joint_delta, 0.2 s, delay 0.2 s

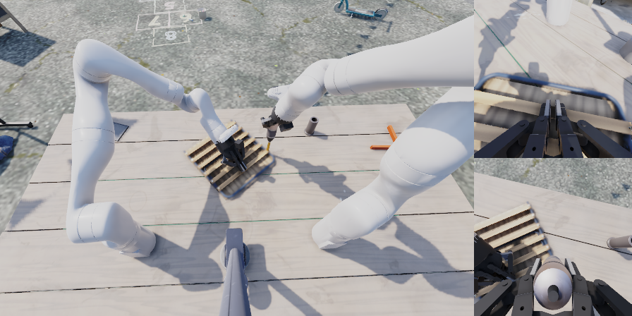R joints 26 7 -4 127 18 23 149, 426 -161 205, 41 10 -91, 25 -97 0, 38. L joints -4 67 -49 97 -2 44 102, 338 -38 50, -53 -53 -67, -76 65 8, 7. Camera -92 -3 811, 52 -2 -85, -4 -100 0

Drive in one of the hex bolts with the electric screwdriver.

R499507501503501492499490 L500500500500500500500502
